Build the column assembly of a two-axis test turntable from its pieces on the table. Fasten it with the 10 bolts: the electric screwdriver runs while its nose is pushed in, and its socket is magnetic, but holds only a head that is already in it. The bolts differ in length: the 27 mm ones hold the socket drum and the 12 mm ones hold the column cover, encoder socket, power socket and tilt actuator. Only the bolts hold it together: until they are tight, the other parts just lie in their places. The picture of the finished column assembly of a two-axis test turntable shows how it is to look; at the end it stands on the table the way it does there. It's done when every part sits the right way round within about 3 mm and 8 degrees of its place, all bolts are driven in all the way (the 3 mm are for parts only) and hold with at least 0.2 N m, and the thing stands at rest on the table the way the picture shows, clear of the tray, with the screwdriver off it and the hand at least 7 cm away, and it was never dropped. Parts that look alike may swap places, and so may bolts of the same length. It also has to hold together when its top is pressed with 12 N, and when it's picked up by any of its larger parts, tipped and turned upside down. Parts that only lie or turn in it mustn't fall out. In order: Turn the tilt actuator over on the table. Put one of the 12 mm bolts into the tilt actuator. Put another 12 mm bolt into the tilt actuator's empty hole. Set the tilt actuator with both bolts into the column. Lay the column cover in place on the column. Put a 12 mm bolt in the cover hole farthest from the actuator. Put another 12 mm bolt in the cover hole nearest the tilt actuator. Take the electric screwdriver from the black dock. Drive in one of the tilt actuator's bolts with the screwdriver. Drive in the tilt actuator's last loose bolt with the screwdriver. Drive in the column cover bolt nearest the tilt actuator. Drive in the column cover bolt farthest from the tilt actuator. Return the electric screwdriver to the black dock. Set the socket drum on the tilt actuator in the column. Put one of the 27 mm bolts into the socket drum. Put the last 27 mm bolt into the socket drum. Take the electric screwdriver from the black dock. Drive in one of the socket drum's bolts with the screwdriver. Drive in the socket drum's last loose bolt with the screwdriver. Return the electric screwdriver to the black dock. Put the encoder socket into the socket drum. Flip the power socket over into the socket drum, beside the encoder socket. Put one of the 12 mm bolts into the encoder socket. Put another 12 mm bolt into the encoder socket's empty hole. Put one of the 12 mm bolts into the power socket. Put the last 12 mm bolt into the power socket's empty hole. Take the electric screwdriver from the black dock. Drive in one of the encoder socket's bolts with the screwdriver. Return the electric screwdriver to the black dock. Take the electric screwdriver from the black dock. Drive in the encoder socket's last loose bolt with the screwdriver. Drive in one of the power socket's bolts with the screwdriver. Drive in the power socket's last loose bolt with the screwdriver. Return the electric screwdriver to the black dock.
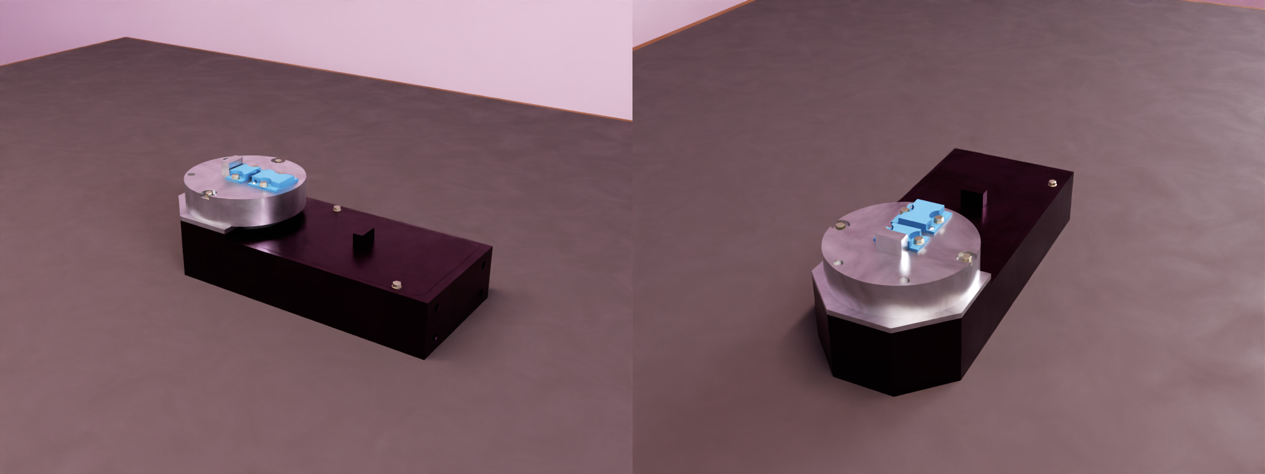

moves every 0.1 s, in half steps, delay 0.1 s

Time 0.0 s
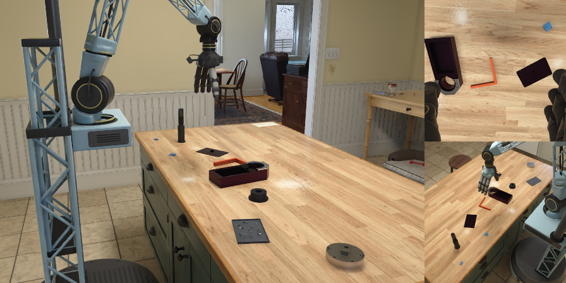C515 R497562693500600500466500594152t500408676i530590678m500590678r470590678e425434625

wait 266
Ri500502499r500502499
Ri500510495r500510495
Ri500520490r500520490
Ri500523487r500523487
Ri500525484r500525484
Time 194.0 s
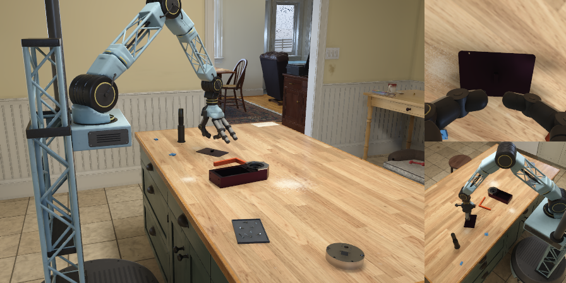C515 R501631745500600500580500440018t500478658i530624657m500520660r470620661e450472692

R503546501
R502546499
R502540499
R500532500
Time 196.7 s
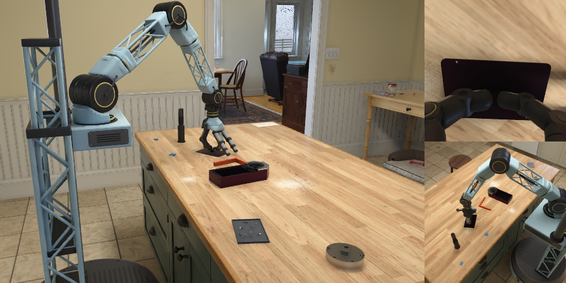C515 R501647745500600500580500440004t500485658i530624657m500512660r470620661e455482698

Rt500504500m500500499
Rt500500499m500498499r500504496
Rt500503497i500497503m500493496r500502498
Rt500505496i500493506m500488494r500499501
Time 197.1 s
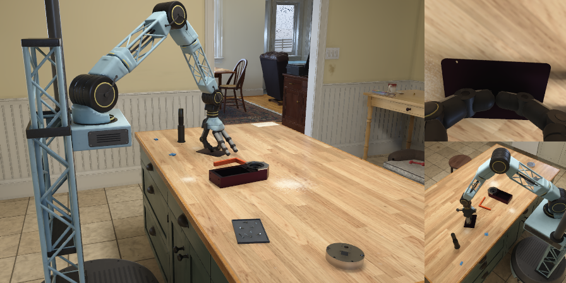C515 R501647745500600500580500440001t500487658i530624657m500511660r470620661e455482698

Rt500507495i500493506m500485492r500495504
Ri500492506m500486492r500493505
Rt500508495i500492506r500492506
Ri500492506r500493505
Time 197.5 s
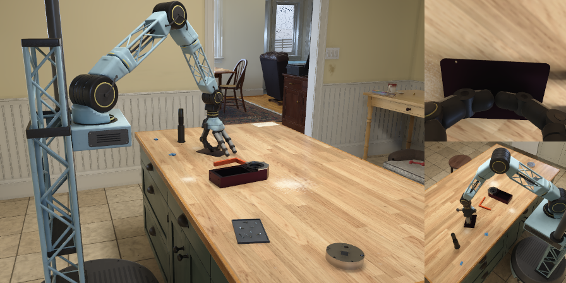C515 R501647745500600500580500440000t500486658i530616664m500510660r470614666e455482698

Ri500492505r500492505
Ri500492505r500495503
Ri500492505r500496502
Ri500492505r500496502
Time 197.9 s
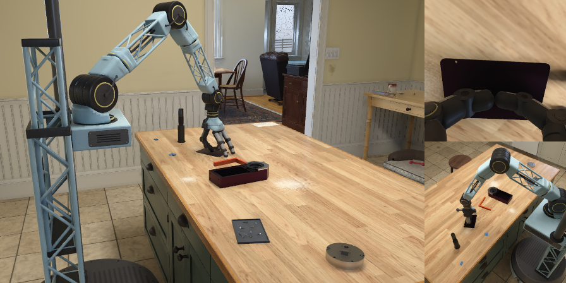C515 R501647745500600500580500440000t500486658i530607670m500510660r470606671e455482698

Ri500493504r500495502
R500498500r500495503
R499494498r500495503
R501488497r500494503
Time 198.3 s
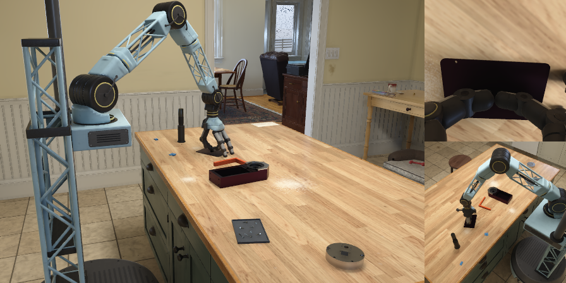C515 R501646745500600500580499440000t500486658i530601674m500510660r470602673e455482698

R502482499i500497501r500497501
R502480499
R499486498i500498501r500498500
R499492498i500497501r500497501
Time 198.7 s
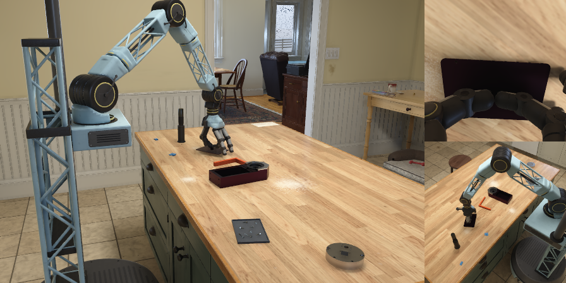C515 R501643745500600500580500440000t500486658i530597675m500510660r470597675e454480697

R500496500
hold
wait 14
R501492497
R501484494500504500500
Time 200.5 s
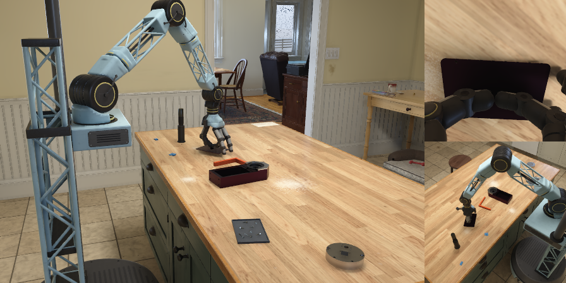C515 R501642745500600500580500440000t500486658i530594676m500510660r470594676e454479696

R503476486500508500500e501482483
R504472476500514500500
R507468463500520500500
R509466454500526500500
